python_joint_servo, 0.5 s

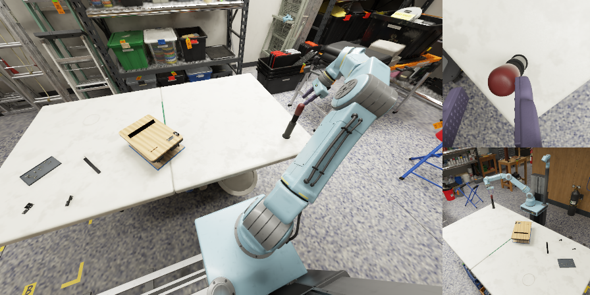R joints 67 48 29 57 -27 105 42, 478 -445 267, 25 40 -88, 85 -52 0, 46. Torso joints 455. Base. Camera 11 159 676, 59 -21 -78, -34 -94 0
arm.servo_j([1.175, 0.831, 0.511, 0.989, -0.471, 1.832, 0.740])
arm.gripper.move(0.046)
torso.move(0.455)
base.move(0.000, 0.000, 0.000)

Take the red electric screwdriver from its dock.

arm.servo_j([1.178, 0.834, 0.509, 1.001, -0.463, 1.814, 0.743])
